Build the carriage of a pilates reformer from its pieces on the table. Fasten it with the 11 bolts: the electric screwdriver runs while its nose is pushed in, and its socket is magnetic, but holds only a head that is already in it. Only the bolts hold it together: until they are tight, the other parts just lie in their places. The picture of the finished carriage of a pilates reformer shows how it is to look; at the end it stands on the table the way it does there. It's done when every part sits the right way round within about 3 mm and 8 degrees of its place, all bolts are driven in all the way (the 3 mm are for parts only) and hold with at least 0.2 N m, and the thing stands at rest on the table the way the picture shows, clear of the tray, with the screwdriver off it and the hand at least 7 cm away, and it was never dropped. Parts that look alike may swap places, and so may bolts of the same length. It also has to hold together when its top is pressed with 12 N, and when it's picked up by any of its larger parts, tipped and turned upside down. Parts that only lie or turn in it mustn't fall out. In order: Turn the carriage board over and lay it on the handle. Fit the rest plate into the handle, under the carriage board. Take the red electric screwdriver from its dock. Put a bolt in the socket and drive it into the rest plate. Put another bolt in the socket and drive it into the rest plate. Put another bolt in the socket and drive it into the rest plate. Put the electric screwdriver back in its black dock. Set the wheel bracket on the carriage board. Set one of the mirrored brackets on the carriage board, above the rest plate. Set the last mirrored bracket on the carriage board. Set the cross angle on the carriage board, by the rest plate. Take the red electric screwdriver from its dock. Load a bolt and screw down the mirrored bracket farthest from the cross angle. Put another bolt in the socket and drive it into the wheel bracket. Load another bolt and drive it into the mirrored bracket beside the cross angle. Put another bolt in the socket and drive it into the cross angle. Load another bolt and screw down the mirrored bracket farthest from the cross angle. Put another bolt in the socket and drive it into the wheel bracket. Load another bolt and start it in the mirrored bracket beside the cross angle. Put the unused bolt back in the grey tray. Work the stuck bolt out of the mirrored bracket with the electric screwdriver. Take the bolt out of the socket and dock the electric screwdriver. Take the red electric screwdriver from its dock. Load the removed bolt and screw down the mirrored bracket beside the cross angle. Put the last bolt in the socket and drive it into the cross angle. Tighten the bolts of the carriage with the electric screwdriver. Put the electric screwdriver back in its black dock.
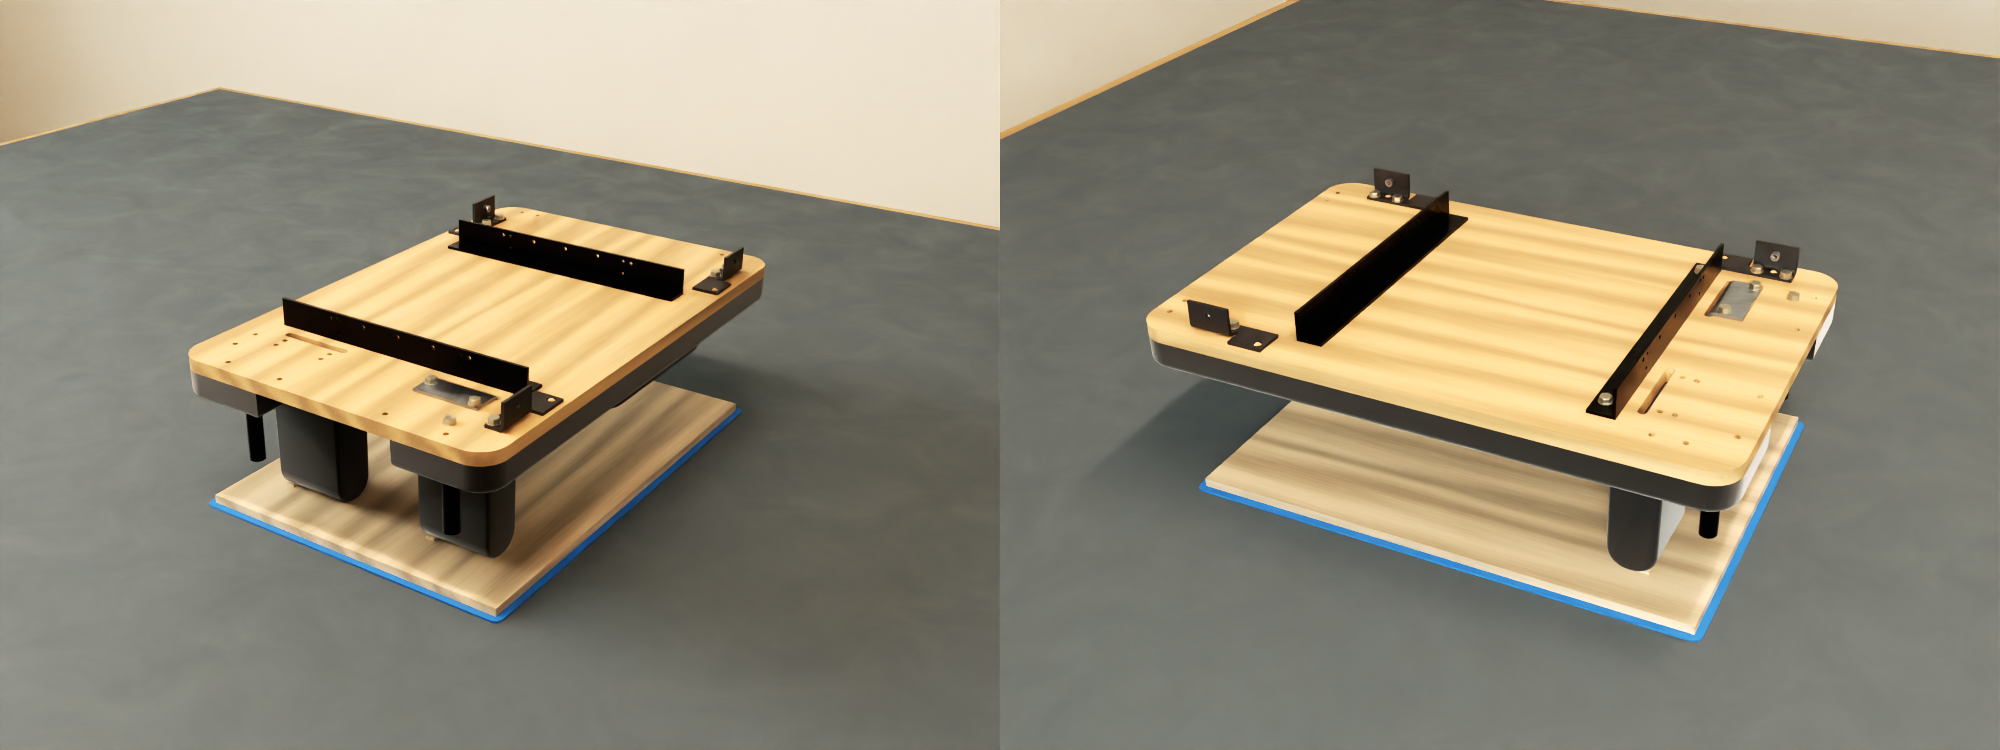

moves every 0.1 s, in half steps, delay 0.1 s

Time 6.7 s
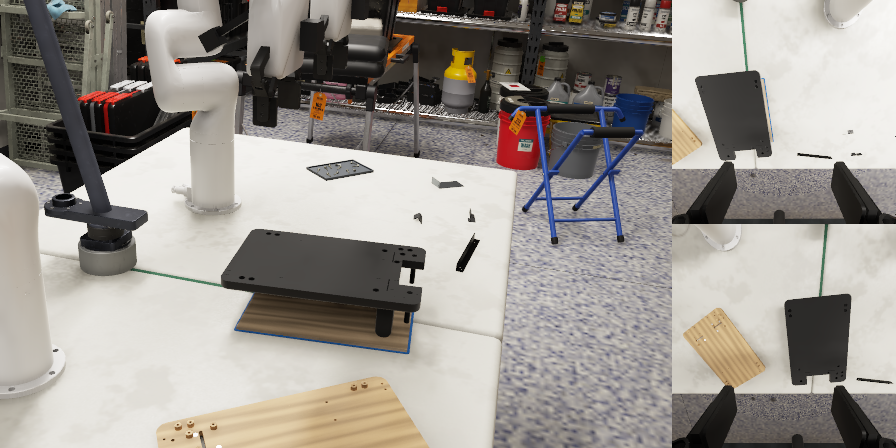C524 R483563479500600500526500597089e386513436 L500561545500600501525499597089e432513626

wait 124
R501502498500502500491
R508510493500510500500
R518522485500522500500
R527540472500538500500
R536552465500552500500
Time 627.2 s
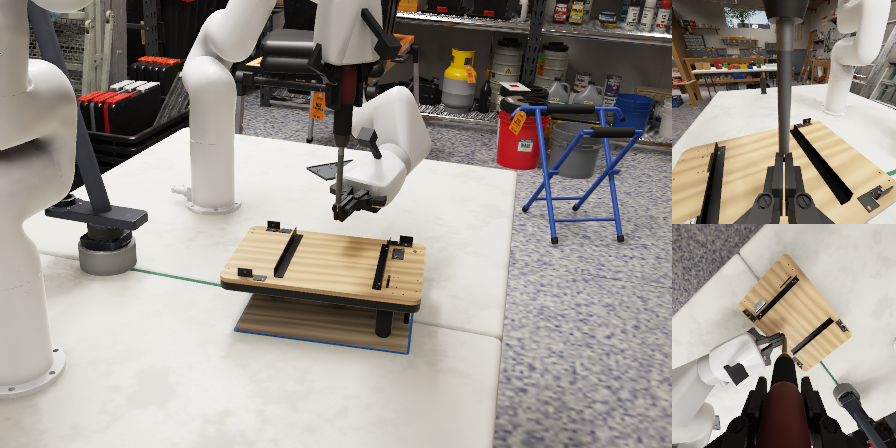C524 R504565515500600500416500446034e417515456 L507613517450518415414499551002e480525617

R501498498501530498500
hold
R499498502498504499500
hold
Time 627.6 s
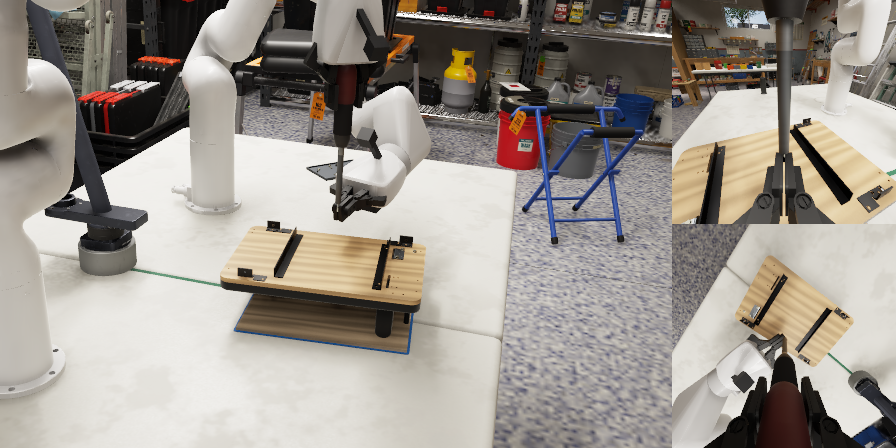C524 R504565515500600500409501458034e417514456 L507613517450518415414499551002e480525617

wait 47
L500500500500500500514
L500500500500500500503
hold
hold
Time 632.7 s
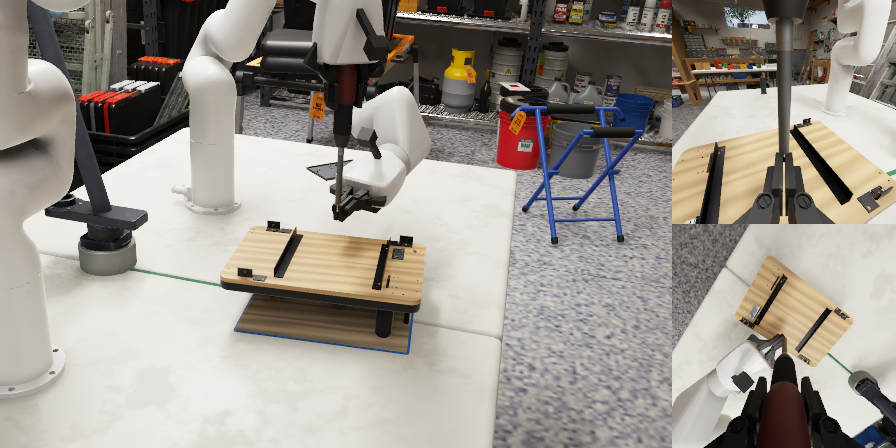C524 R505565515501600500409501458034e417514456 L507613517450518415414499551009e480525617

R500498500 L501500503
L507498511
L515496522
L523492536500498500500
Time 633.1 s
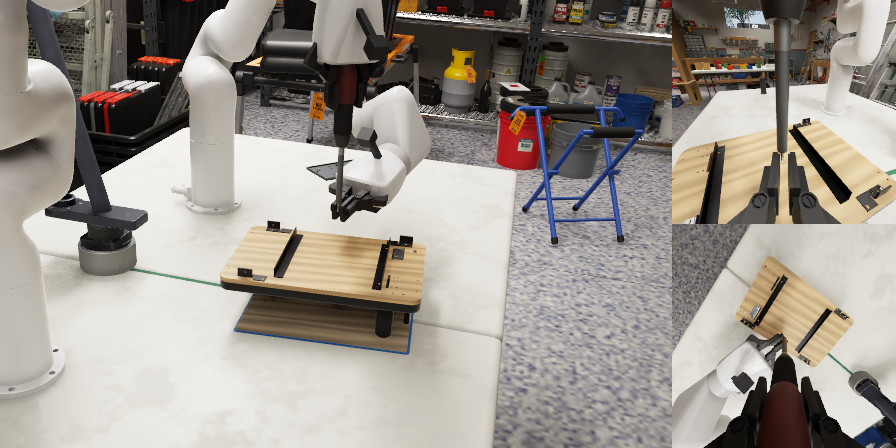C524 R505565515501600500409501457034e417514456 L508612519450518415414499551008e480525618

R500500500500498500500 L526492547503496499500e482488508
R504502498500488500500 L533494560507490495500
R506504494500474500500 L533498567513482494500
R508508491502458501500 L530506572521470491500
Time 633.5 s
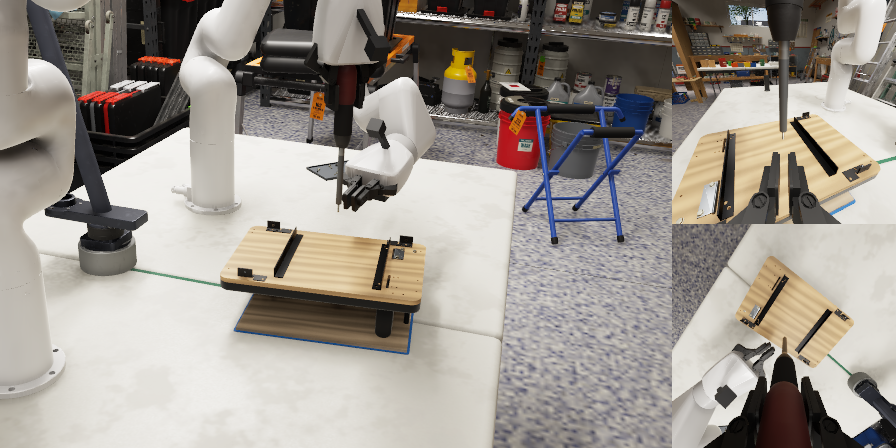C524 R505565514501600500412501452034e417515456 L514611530455523413411499546008e473521619

R505512487502446501500 L528510576527460490500
R497516477500440500500 L527512578534454489500
R480514470501438498500 L526516579539450492500
R457512462501442498500 L526516579540448495500e376486427
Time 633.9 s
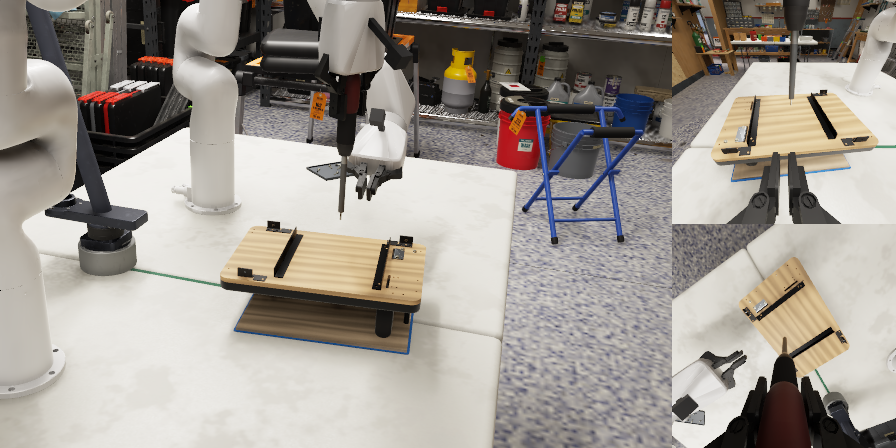C524 R505568510500600501438500421034e412513456 L519613546484544412401499517008e449512608

R442510453500450500500 L525520581539448499500
R426508444500456500500 L527516582540448502500
R418506442500460500500e382512555 L526518584538448506500
R411508442500460500500 L528520588539446508500
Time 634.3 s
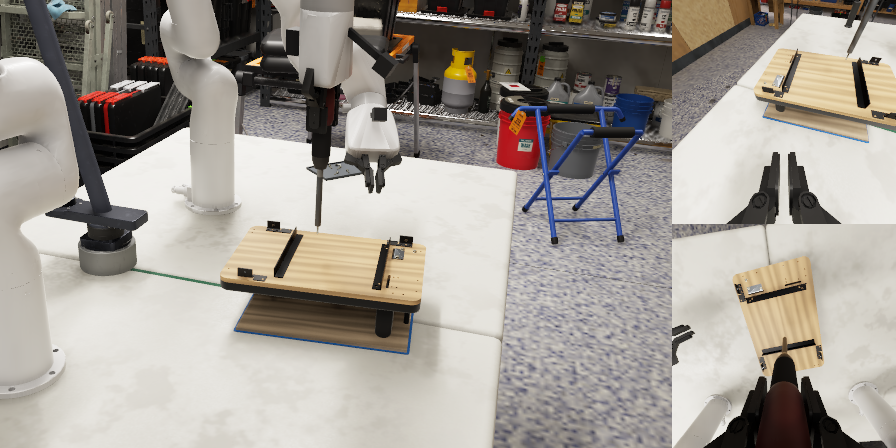C524 R492571499500600502470501405034e388513466 L524617564515567428402498479008e429513595

R417512448499464502500 L527520587538448515500e461514467
R430518453499470502500 L526516584537448519500
R446522465499476502500 L525514586536448521500
R464524475499484502500 L523514585534448522500
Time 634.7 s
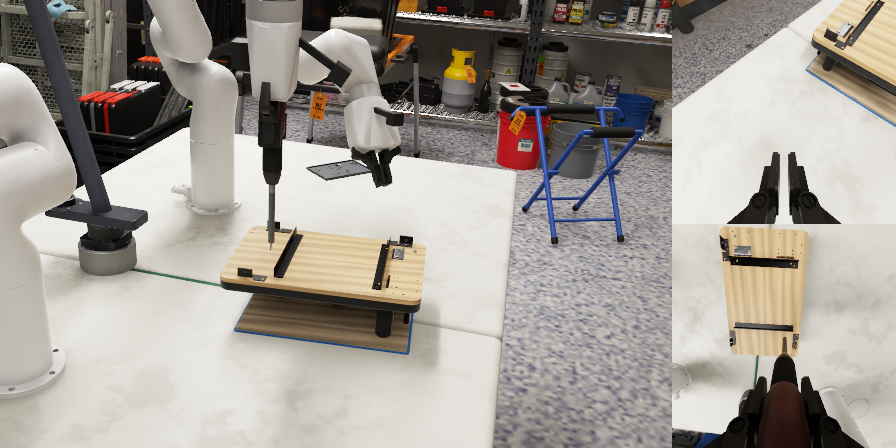C524 R476574489500600502494502400034e371518469 L529621582528586456418498443008e425516588

R480522486499492502500 L518514589530446524500e524506474
R492516493 L511514589525446526500
R498512496 L503514592520444525500
R500504500 L491512592513444521500
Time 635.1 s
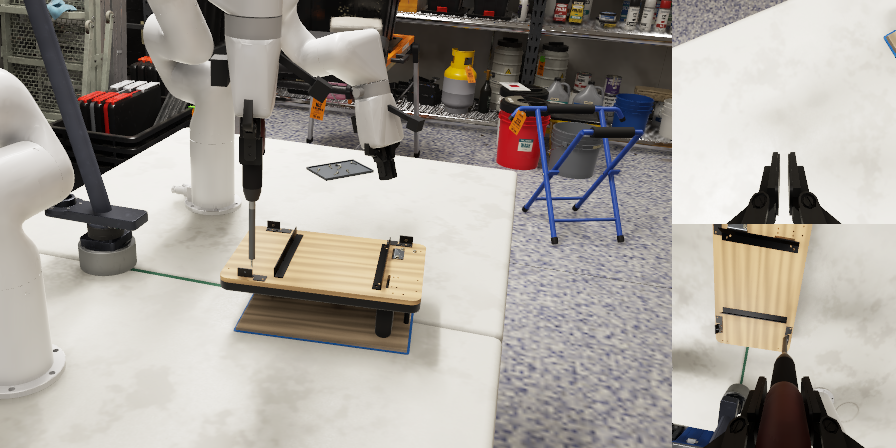C524 R472579486499600501500501400034e368519469 L532624604521597486451499413008e431517583

L481512595509442517500
L472514597506440513500
L468516597503440511500e530502492
L464516604501440510500
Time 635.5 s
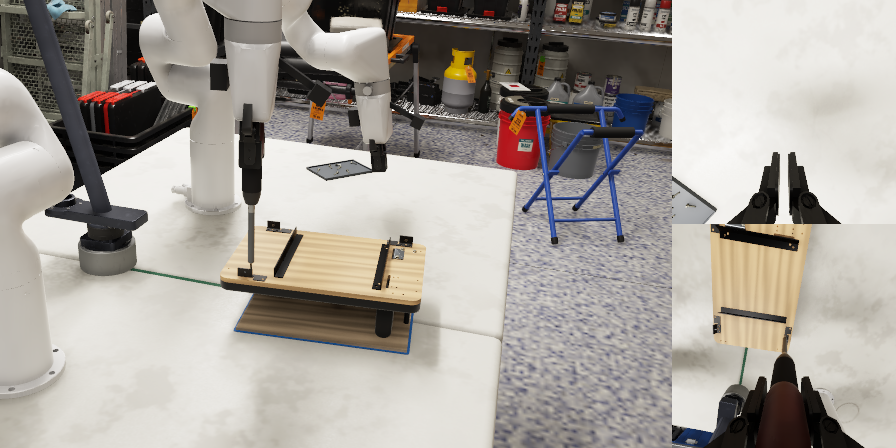C524 R472579486499600501500501400034e368519469 L527626621514599497487499401008e437519579

L461516604500438509500
L463516601500440509500
L466518600500440509500
L466516600498440508500e554488547
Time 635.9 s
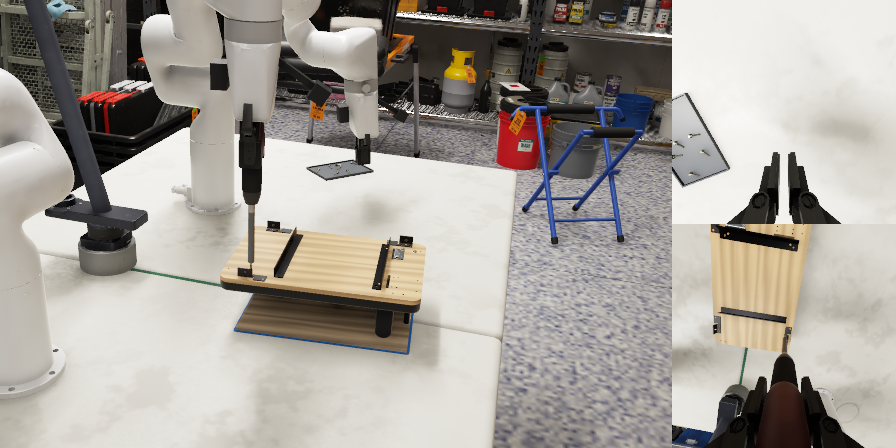C524 R472579486499600501500501400034e368519469 L518630646507600502537499407008e448518582

L464516599495440509500
L466514600496440507500
L466516596496442507500
L470522582496450507500
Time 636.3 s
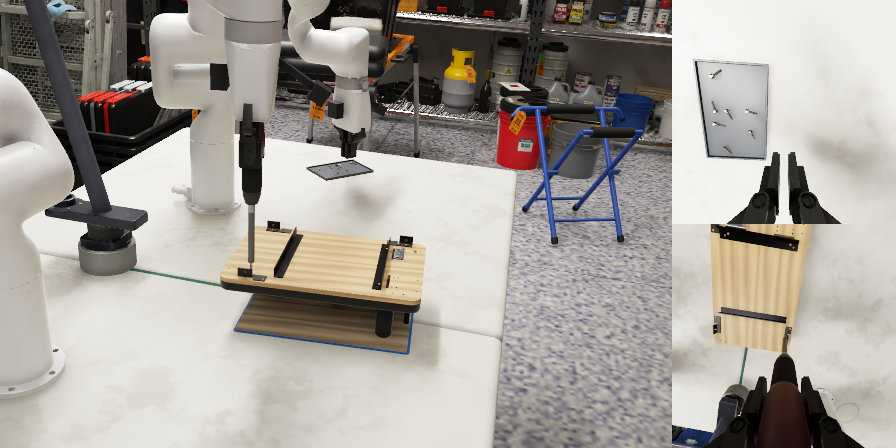C524 R472579486499600501500501400034e368519469 L511634664501600499569499428008e457515597

L477526569497460505500
L486528545499472502500
L496526528500482500500
L500526512
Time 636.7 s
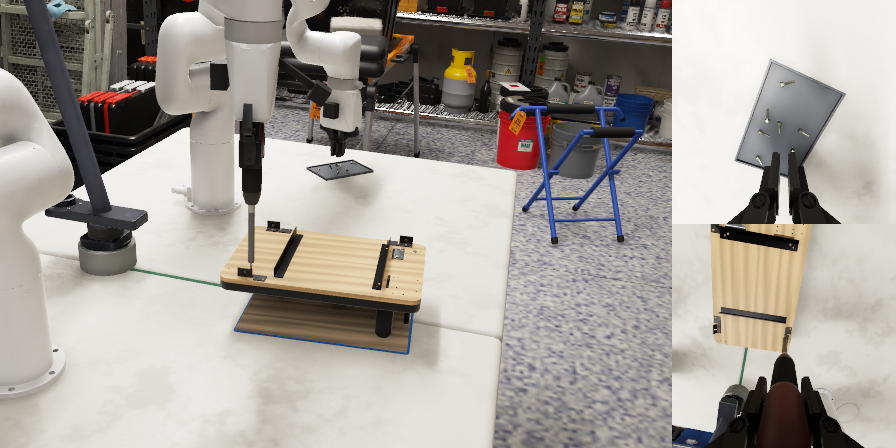C524 R472579486499600501500501400034e368519469 L506639676499600497586499449008e462515610

L501520505
L502510501
hold
hold
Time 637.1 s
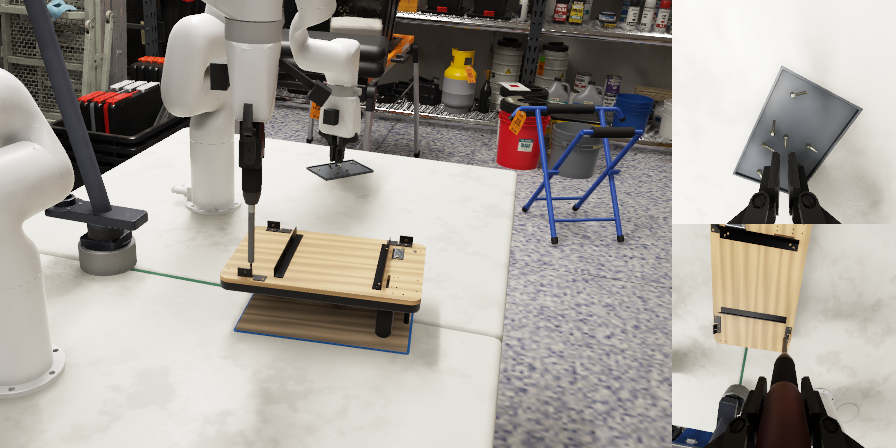C524 R472579486499600501500501400034e368519469 L506642677499600497587500451008e465516610

L498500499
hold
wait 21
R501500498
R501502498
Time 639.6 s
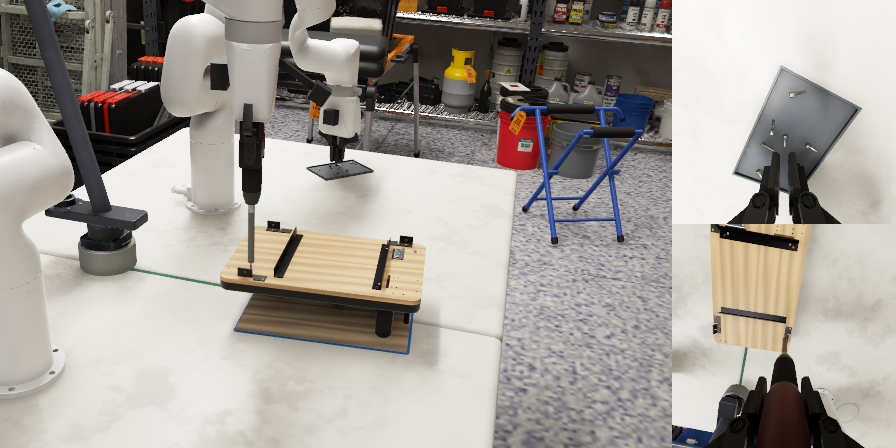C524 R472579486499600501500501400034e368519469 L506642677499600497587499450008e464516610

R501504498
R501504498
R500506500
R500508500
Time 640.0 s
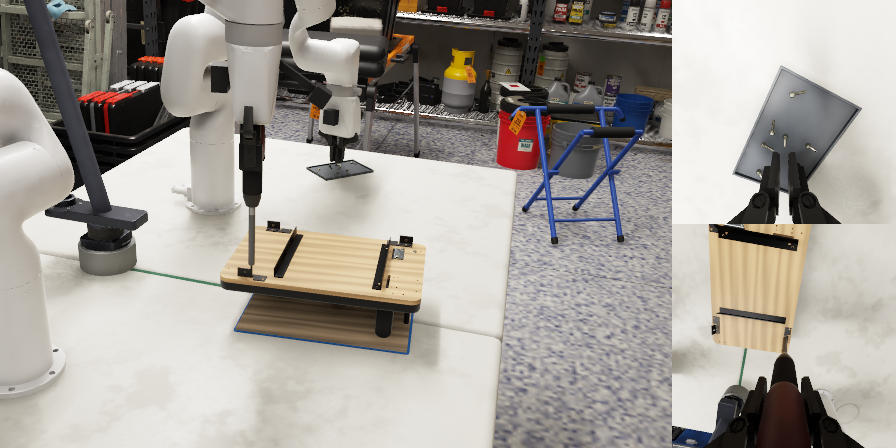C524 R473581485499600501500501400034e368519469 L506642677499600497587499450008e464516610

R500508500
R500508500
R499508502
R499506502
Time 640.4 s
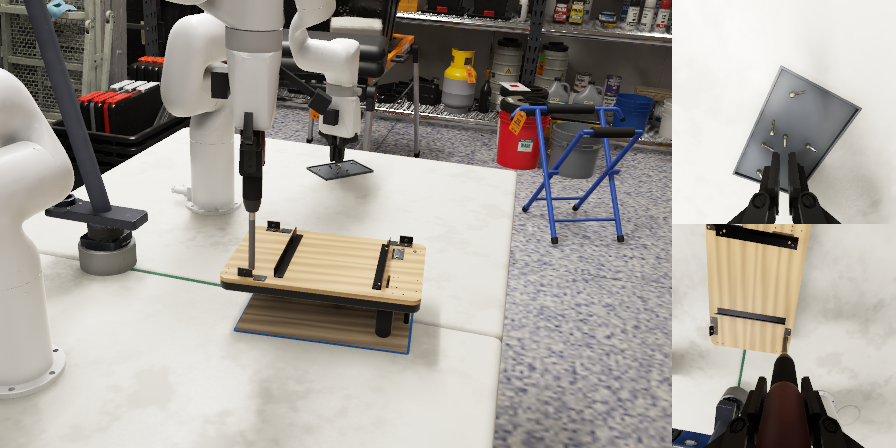C524 R473583486499600501500501400034e368519469 L506642677499600497587499450008e464516610

R500504500
R500498500
hold
hold
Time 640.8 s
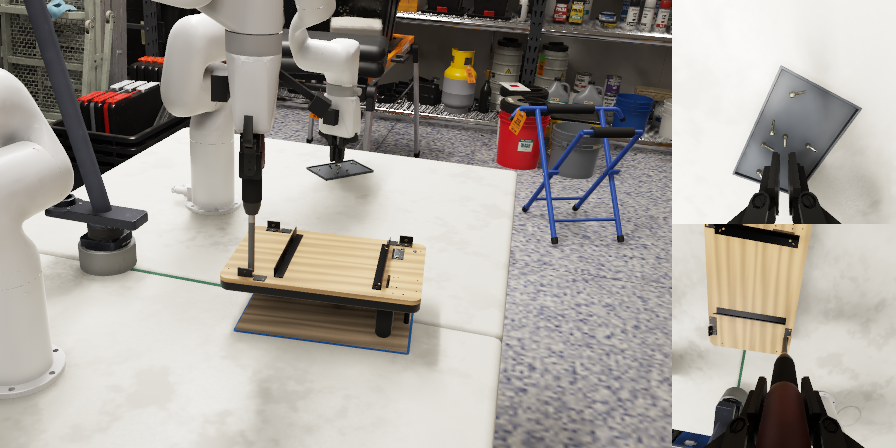C524 R472583486499600501500501400034e368519469 L506642677499600497587499450008e464516610

hold
hold
hold
hold
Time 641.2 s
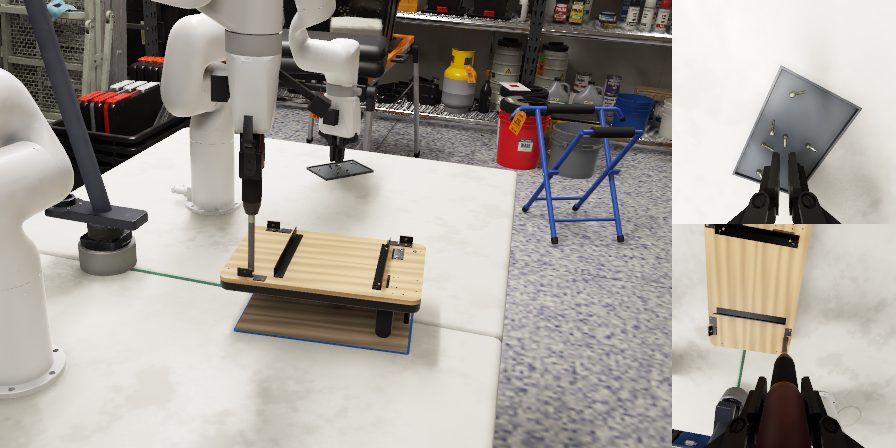C524 R472583486499600501500501400034e368519469 L506642677499600497587499450008e464516610

hold
hold
hold
hold
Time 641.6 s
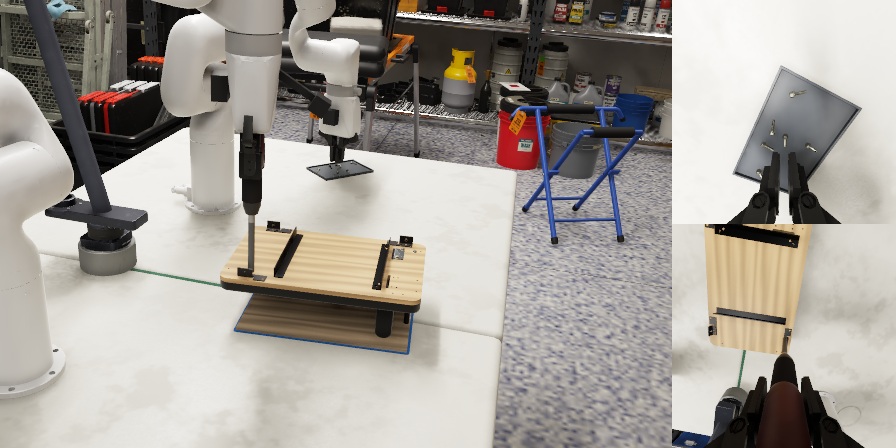C524 R472583486499600501500501400034e368519469 L506642677499600497587499450008e464516610

hold
hold
hold
hold
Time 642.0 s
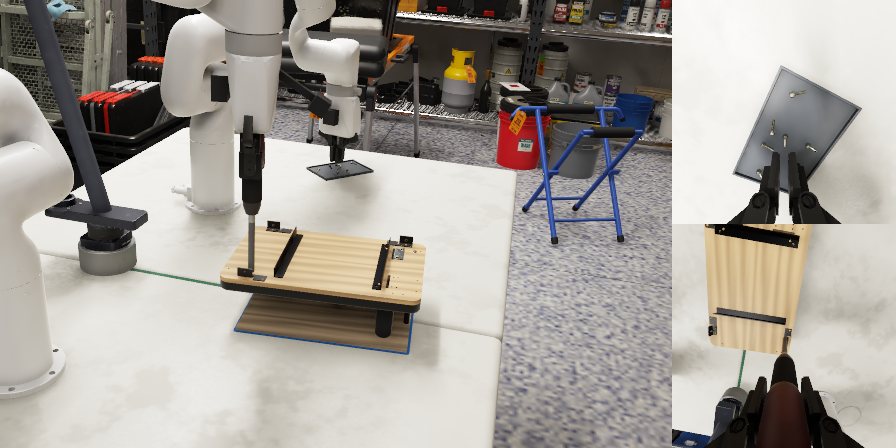C524 R472583486499600501500501400034e368519469 L506642677499600497587499450008e464516610

hold
hold
hold
hold
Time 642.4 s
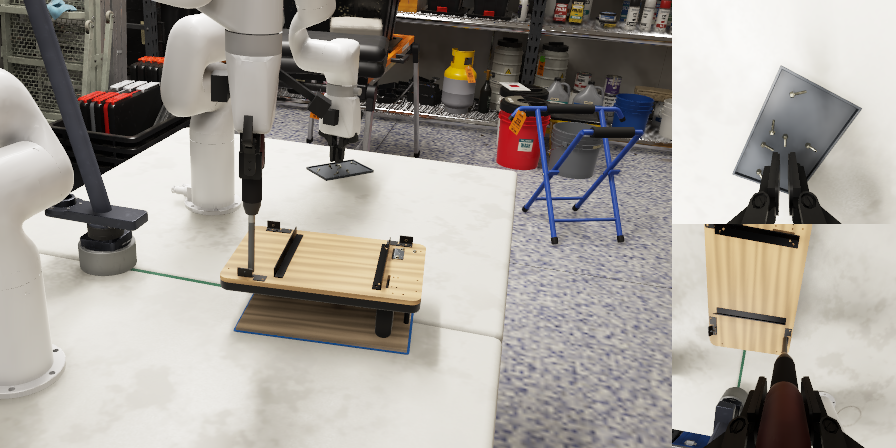C524 R472583486499600501500501400034e368519469 L506642677499600497587499450008e464516610

hold
hold
hold
hold
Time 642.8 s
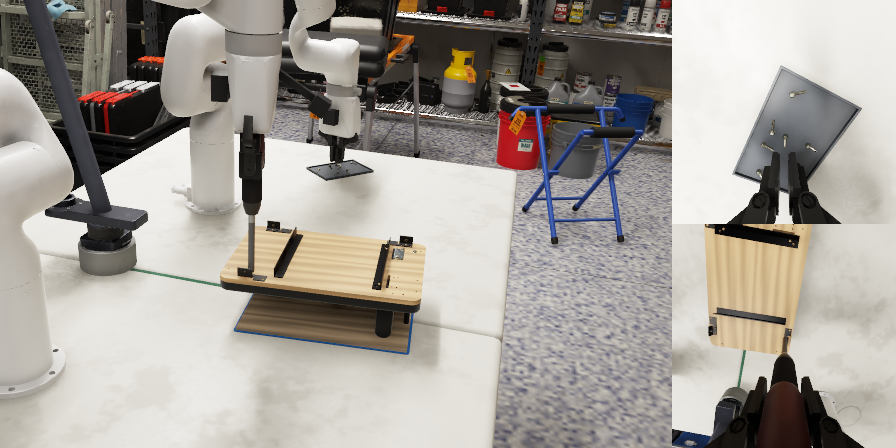C524 R472583486499600501500501400034e368519469 L506642677499600497587499450008e464516610

hold
hold
hold
hold
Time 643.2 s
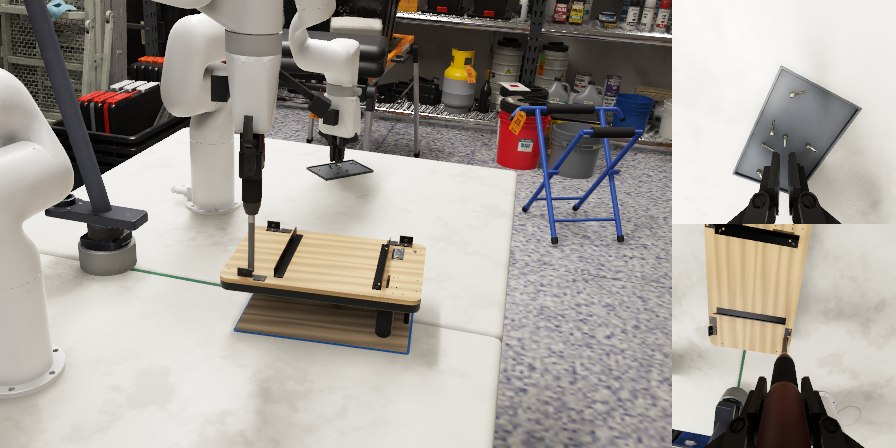C524 R472583486499600501500501400034e368519469 L506642677499600497587499450008e464516610

hold
hold
hold
hold
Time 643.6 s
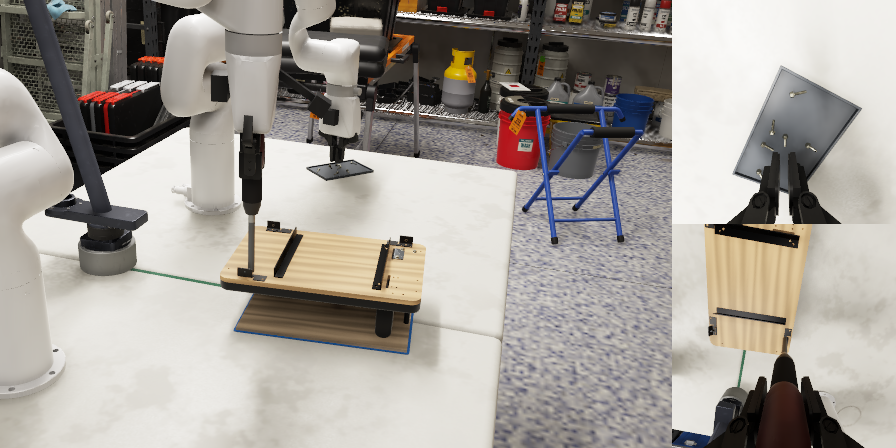C524 R472583486499600501500501400034e368519469 L506642677499600497587499450008e464516610

hold
hold
hold
hold
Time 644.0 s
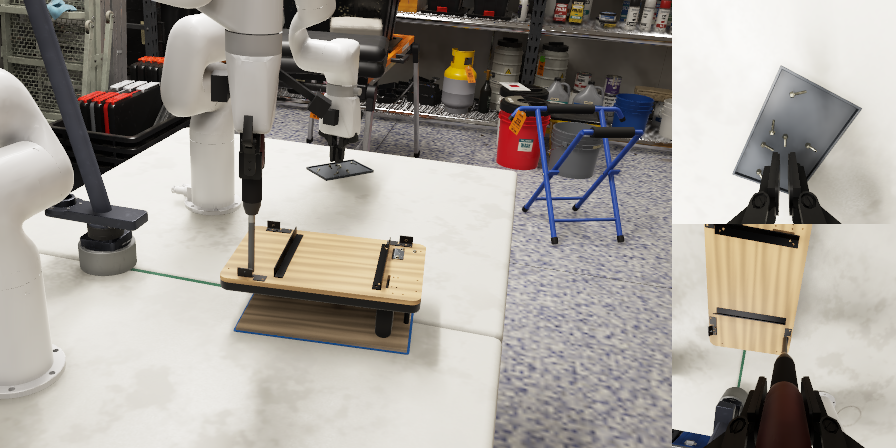C524 R472583486499600501500501400034e368519469 L506642677499600497587499450008e464516610

hold
hold
hold
hold
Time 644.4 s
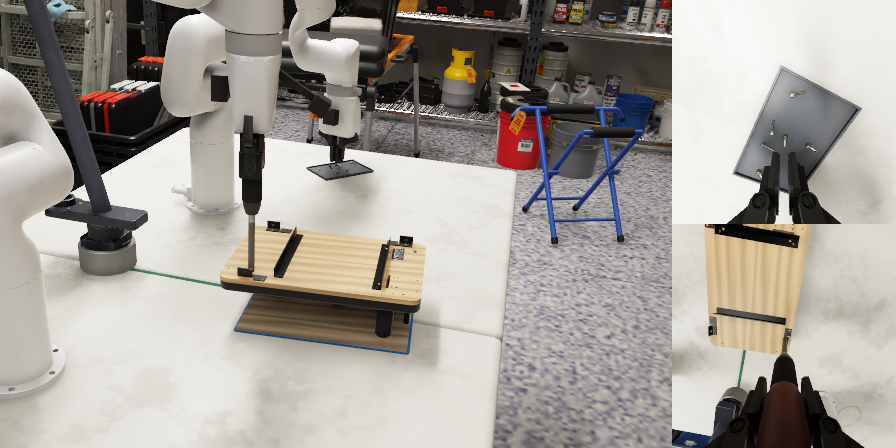C524 R472583486499600501500501400034e368519469 L506642677499600497587499450008e464516610

hold
hold
hold
hold
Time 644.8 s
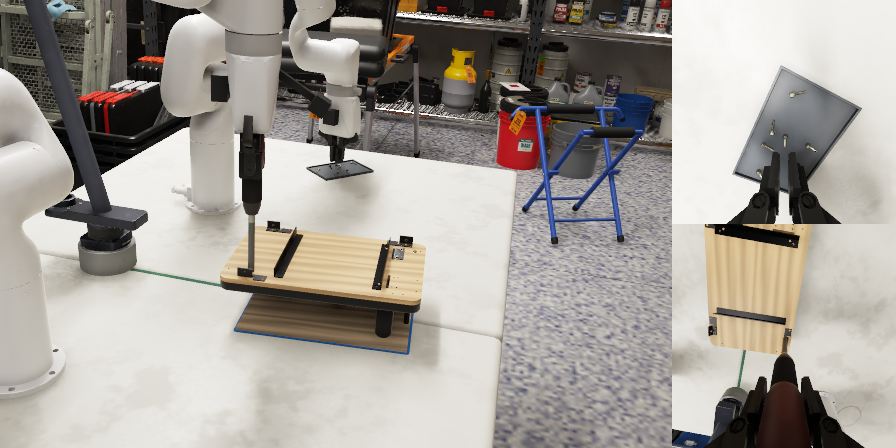C524 R472583486499600501500501400034e368519469 L506642677499600497587499450008e464516610

hold
hold
hold
hold
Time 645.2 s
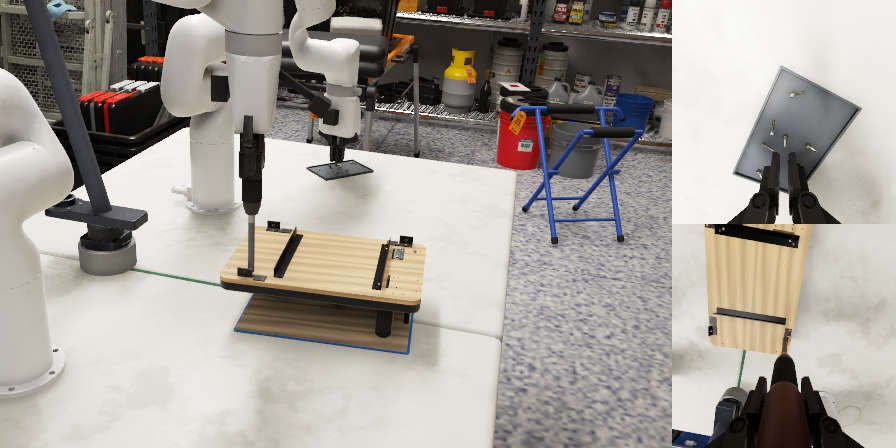C524 R472583486499600501500501400034e368519469 L506642677499600497587499450008e464516610

hold
hold
hold
hold
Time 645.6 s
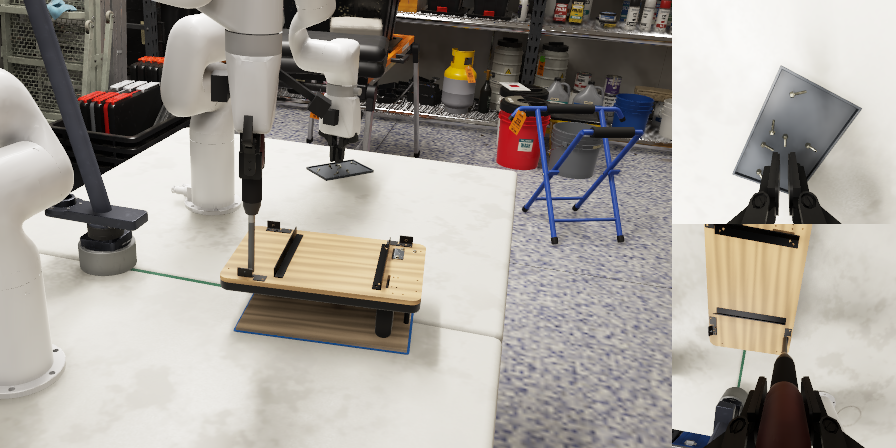C524 R472583486499600501500501400034e368519469 L506642677499600497587499450008e464516610

hold
hold
hold
hold
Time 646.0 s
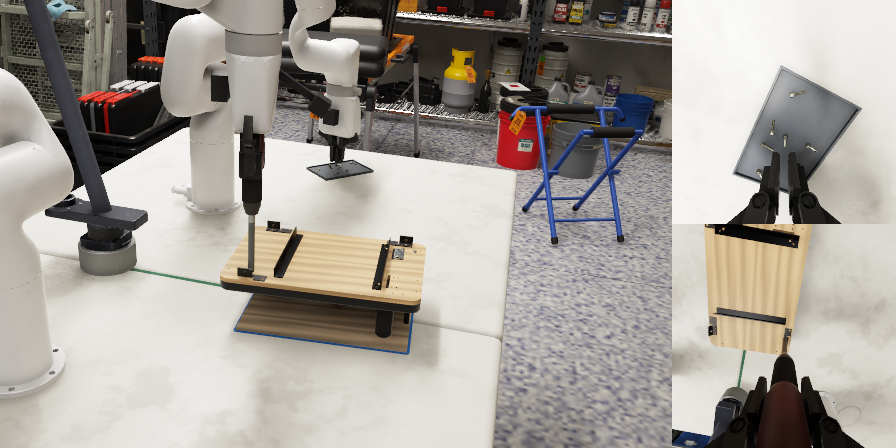C524 R472583486499600501500501400034e368519469 L506642677499600497587499450008e464516610

R501500498 L500504500
R501502498 L502508501
R501504498 L502514501
R500508500 L503518499
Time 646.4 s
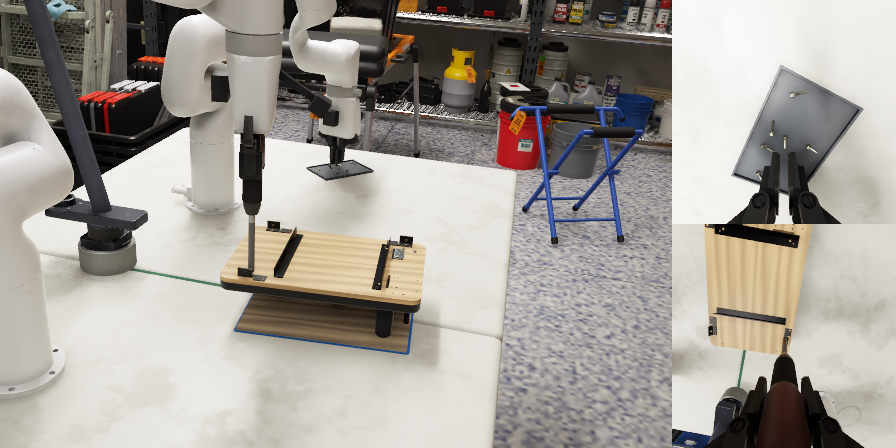C524 R473583486498600501500501400034e368518469 L506643677499600497587499450008e466517610

R500510500 L503520499
R500512500 L503520499
R498512499 L500516500
R498512499 L498510499
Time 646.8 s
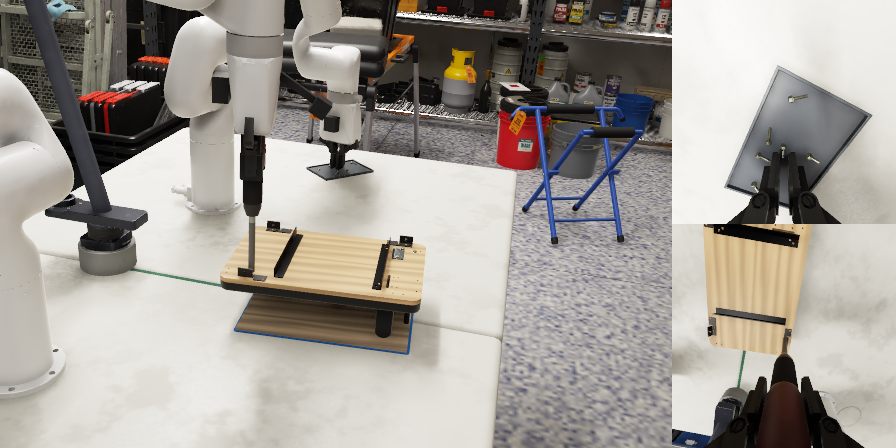C524 R473584486498600501500501400034e369518469 L507648677499600497587500450008e470519610

R498512499 L500504500
R498512499 L500504500500500500492
hold
hold
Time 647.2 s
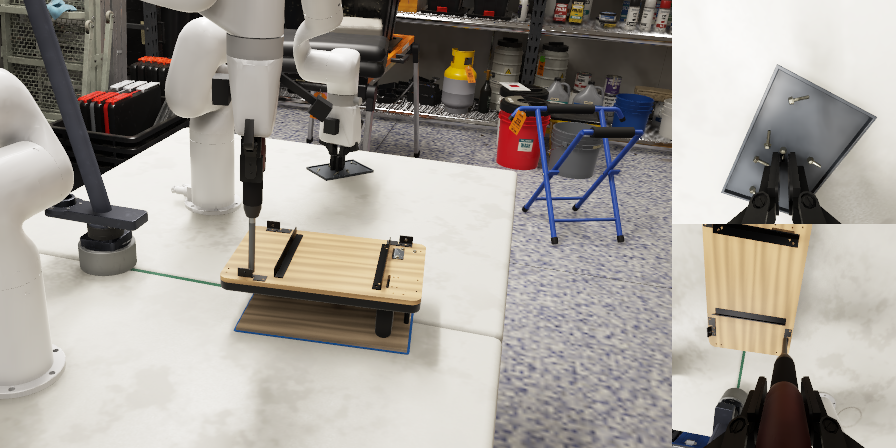C524 R473584486499600501500501400034e368518469 L507648677499600497587499450008e470519611

hold
R497512501
hold
hold
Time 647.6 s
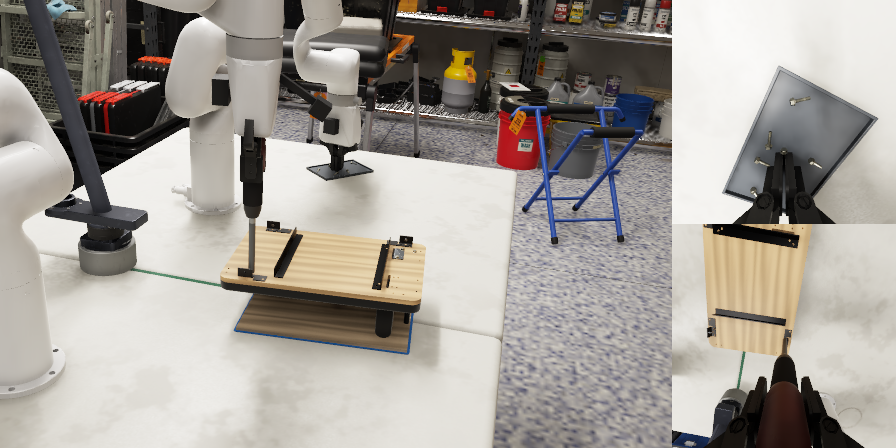C524 R473585486499600501500501400034e368518469 L507648677499600497587499451002e471519611

hold
hold
hold
R498512499
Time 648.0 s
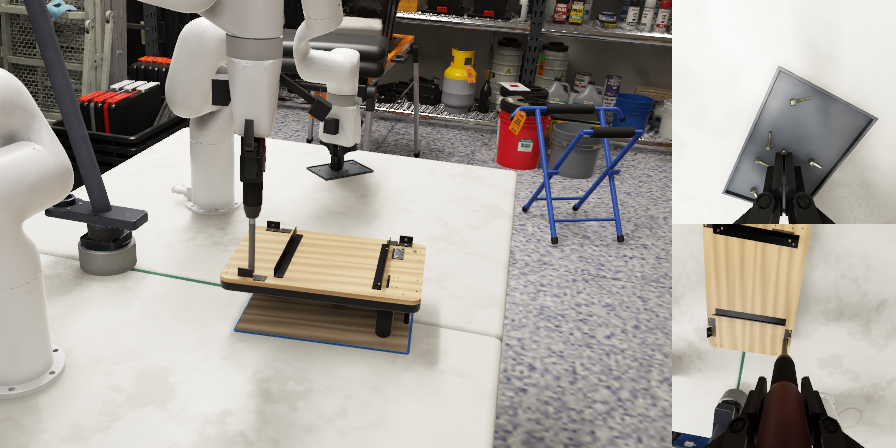C524 R473585486499600501500501400034e368518469 L507648677499600497587500451002e471519611

L501500498
L501496498
L501486498
L500476500
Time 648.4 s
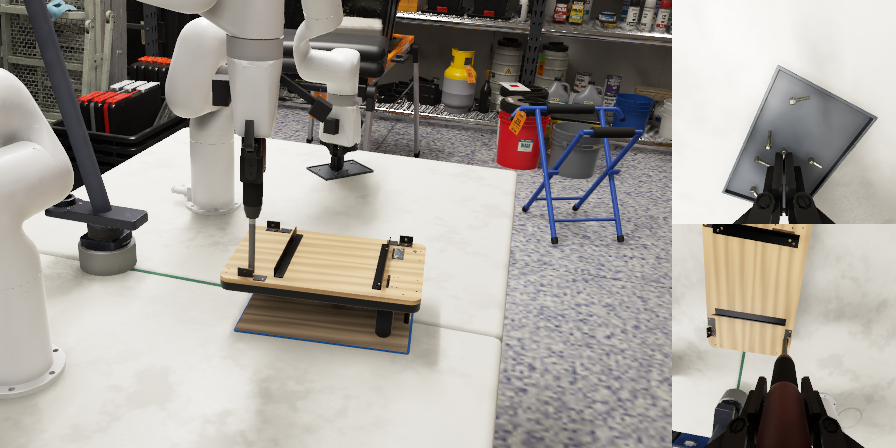C524 R473585486499600501500501400034e369518469 L507648677499600497587499450002e469518610

L499476502
L501482498
L501490498
L500496500
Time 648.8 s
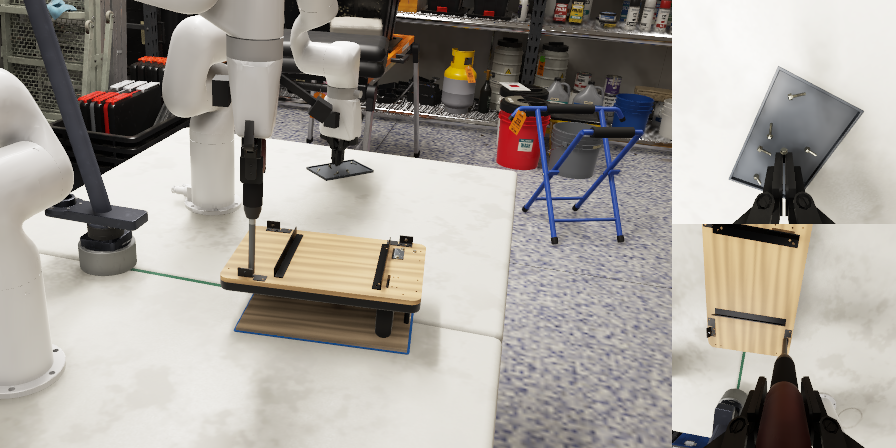C524 R473585486499600501500501400034e368518469 L507643677499600497587499450002e465516610

hold
hold
hold
hold
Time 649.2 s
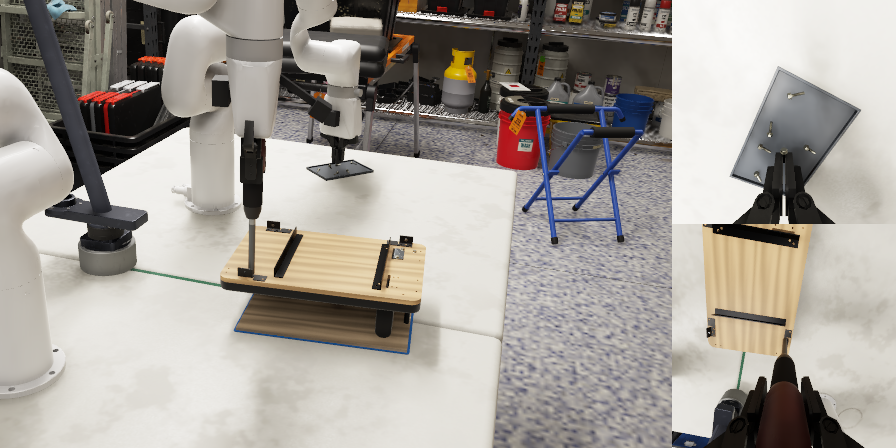C524 R473585486499600501500501400034e368518469 L507643677499600497587499450002e465516610

hold
R497510501
hold
hold
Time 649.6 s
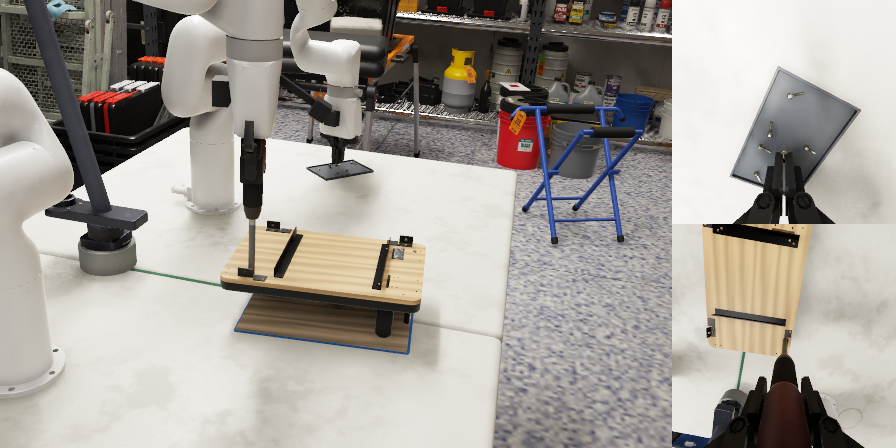C524 R473585486499600501500501400034e368518469 L507643677499600497587499450002e465516610

R498510499
hold
hold
hold
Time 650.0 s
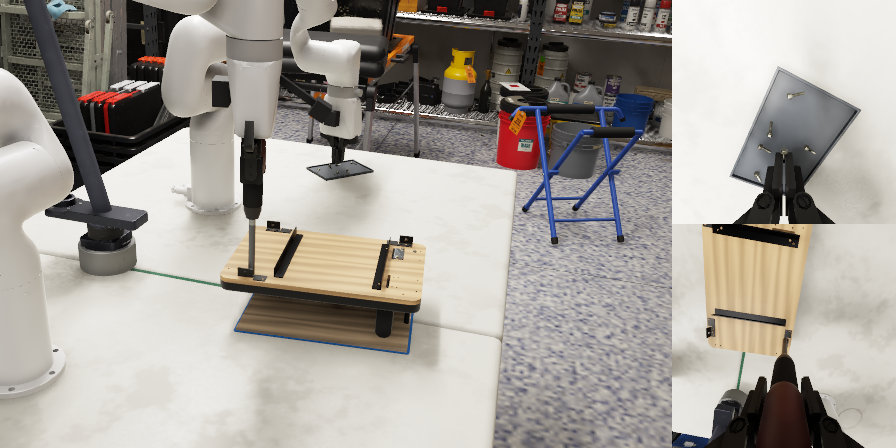C524 R473585486499600501500501400034e368518469 L507643677499600497587499450002e465516610

hold
hold
hold
hold
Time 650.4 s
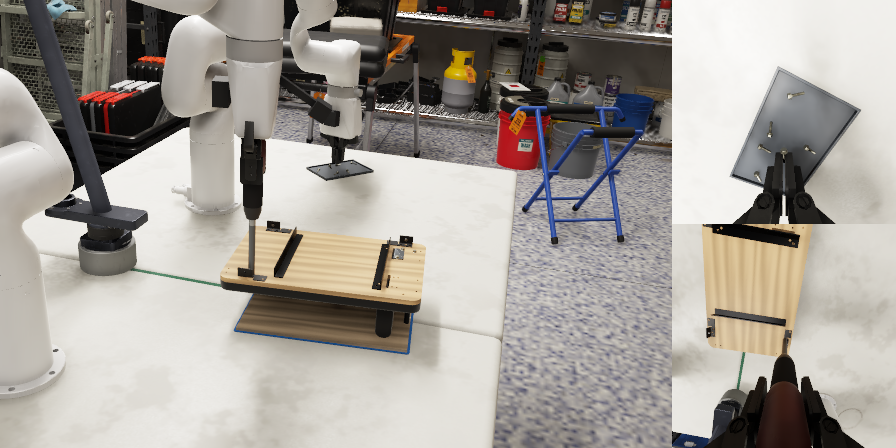C524 R473585486499600501500501400034e368518469 L507643677499600497587499450002e465516610

hold
hold
hold
hold
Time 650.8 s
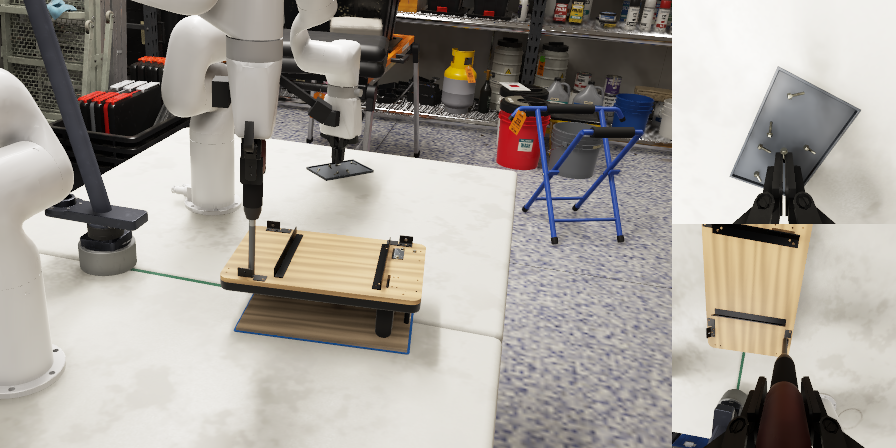C524 R473585486499600501500501400034e368518469 L507643677499600497587499450002e465516610

hold
R498508499500500500500
hold
hold
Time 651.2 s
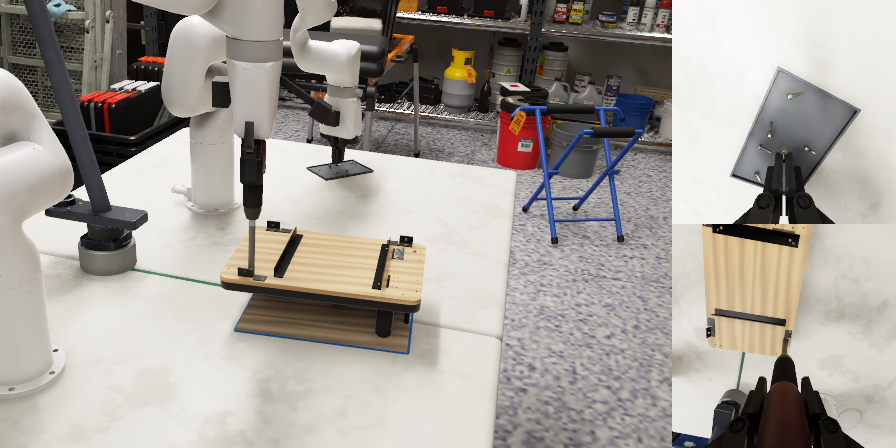C524 R473585486499600501500501400034e368518469 L507643677499600497587499450002e465516610

L500494500
R498506499 L501486498500502500500
L503478490500508500500
R498508499500502500500 L506472481503520499500
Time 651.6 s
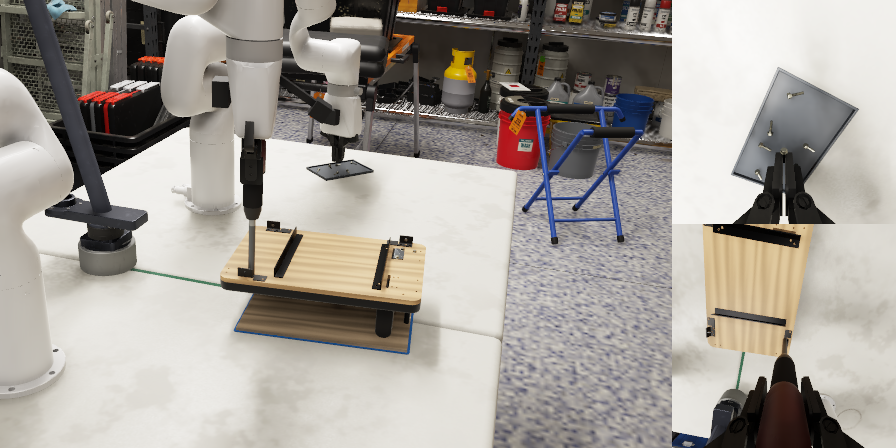C524 R473585486499600501501501400034e368518469 L507641677499600497586499449002e461515611

L510474466503536499500e447486495
L514478451503552499500
L519482435502564497500
L522486425503574495500
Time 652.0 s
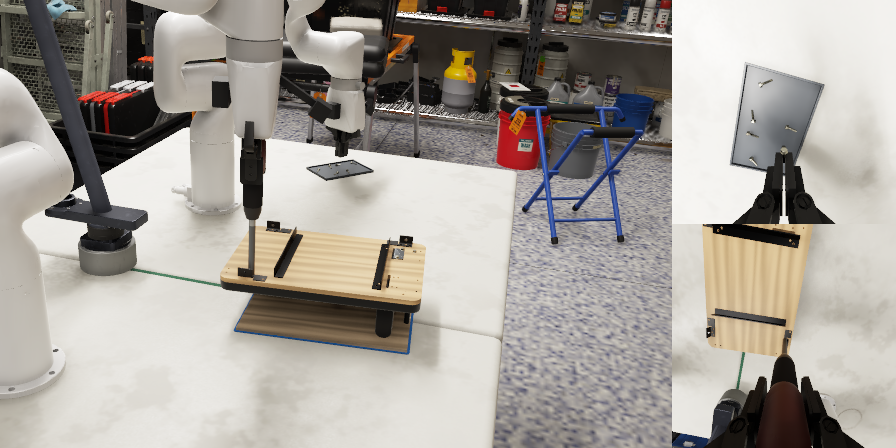C524 R473585486499600501501501400034e368518469 L510636669500600499568500426002e454513604

R498510499 L524490422503580495500
L527490424501580494500
L527488424499580493500
L523490423499580495500
